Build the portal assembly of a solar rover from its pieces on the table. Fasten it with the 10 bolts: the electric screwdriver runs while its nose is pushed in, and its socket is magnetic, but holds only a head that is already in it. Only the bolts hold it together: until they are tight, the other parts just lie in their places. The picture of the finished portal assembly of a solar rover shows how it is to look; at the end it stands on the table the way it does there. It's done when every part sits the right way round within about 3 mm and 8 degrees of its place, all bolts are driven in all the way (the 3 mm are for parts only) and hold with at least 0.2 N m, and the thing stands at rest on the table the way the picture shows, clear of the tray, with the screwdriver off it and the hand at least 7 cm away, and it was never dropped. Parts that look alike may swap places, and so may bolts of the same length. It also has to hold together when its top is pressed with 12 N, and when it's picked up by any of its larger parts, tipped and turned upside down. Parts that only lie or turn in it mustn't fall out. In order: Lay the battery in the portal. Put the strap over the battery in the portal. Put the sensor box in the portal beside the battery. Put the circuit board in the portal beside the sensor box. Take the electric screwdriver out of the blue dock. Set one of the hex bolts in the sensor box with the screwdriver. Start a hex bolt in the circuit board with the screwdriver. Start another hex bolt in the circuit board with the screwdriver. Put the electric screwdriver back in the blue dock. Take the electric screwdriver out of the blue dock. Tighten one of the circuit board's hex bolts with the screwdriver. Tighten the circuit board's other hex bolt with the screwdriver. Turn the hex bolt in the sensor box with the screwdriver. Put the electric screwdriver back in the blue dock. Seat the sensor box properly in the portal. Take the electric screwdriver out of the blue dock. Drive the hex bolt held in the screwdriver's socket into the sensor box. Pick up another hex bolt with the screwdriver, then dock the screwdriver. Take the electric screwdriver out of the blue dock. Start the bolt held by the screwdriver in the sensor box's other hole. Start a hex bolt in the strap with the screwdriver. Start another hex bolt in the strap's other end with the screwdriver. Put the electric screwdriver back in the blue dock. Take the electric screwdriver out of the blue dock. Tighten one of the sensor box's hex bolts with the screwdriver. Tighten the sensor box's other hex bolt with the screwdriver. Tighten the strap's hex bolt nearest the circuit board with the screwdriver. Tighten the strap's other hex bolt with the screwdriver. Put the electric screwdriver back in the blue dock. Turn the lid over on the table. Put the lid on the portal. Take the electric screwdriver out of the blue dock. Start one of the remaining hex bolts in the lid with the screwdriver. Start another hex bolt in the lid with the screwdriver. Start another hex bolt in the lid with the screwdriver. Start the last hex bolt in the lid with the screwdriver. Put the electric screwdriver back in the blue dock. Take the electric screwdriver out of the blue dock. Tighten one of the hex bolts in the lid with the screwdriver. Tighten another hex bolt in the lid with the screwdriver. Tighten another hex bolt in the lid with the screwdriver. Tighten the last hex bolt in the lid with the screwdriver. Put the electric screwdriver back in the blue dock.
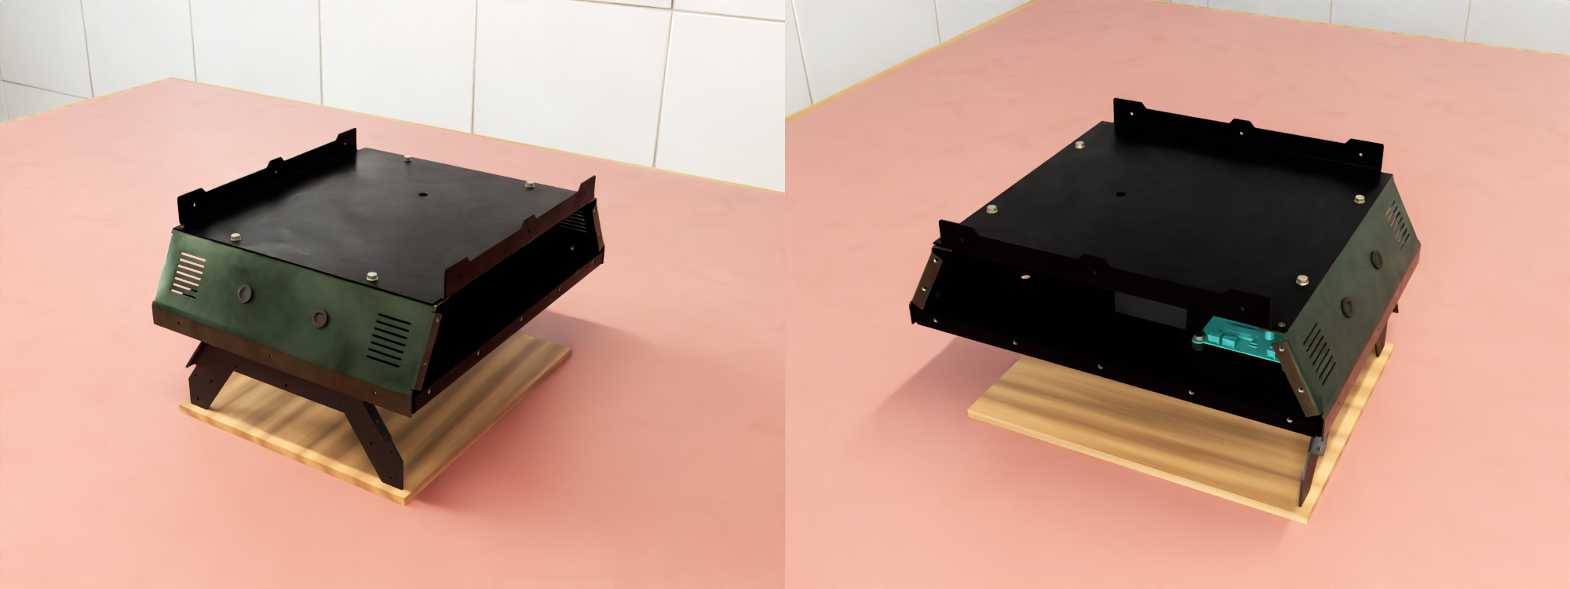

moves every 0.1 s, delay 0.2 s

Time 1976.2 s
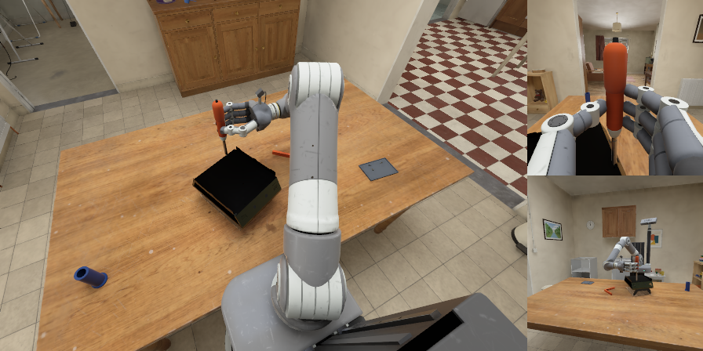C553 R468624399409499458458505591022t500476675i530521678m500521678r470523678e528563351

hold
hold
hold
hold
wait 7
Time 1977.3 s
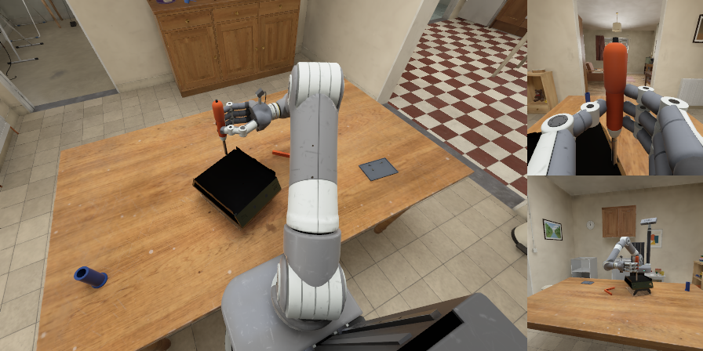C553 R468624399409499458458505591022t500476675i530521678m500521678r470523678e528563351

hold
hold
hold
hold
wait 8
